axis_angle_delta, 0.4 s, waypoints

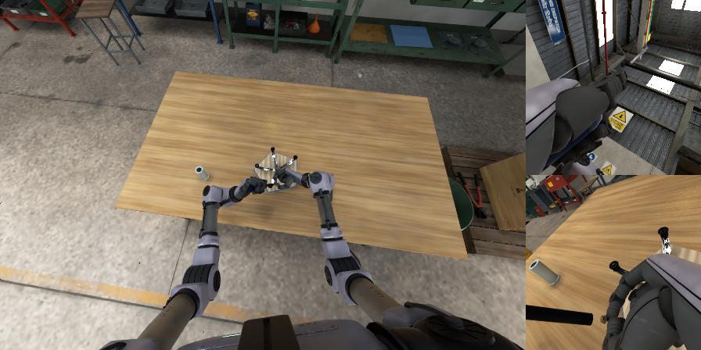R 462 -94 115, -27 83 -49, 95 15 -27, 0, tips 15 40 108, 21 51 109, 5 44 67, -12 42 60, -27 39 54. L 365 -32 301, -62 -71 34, -71 31 -63, 0, tips 66 -94 79, 21 -43 76, 5 -41 74, -11 -38 72, -28 -44 73. Base. Camera 216 -7 890, 36 -4 -93, -12 -99 0

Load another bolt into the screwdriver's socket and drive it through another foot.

right position: -0.4 0.4 -0.3; rotation: -0.28 0.51 0.81 17.3; thumb: 0.2 0.3 -0.1; index: 0.0 -0.4 -0.3; middle: 0.0 0.0 -0.1; ring: 0.0 0.0 0.0; little: 0.0 0.0 0.0
left position: 0.0 0.0 0.0; rotation: 0.28 -0.96 -0.04 0.3; thumb: -0.2 -0.1 0.0; index: 0.0 -0.1 -0.3; middle: 0.0 -0.1 -0.4; ring: 0.0 -0.2 -0.4; little: 0.0 -0.1 -0.1
base: 0.0 0.0 0.0
